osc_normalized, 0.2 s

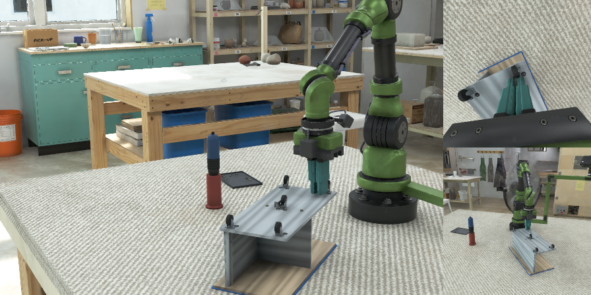R 281 104 141, -6 0 -100, -33 94 2, 6. Camera 1087 1149 540, -46 -85 -23, -88 48 -2

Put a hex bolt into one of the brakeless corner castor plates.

[-0.001, 0.003, 0.000, 0.000, 0.000, 0.000, 1.00]
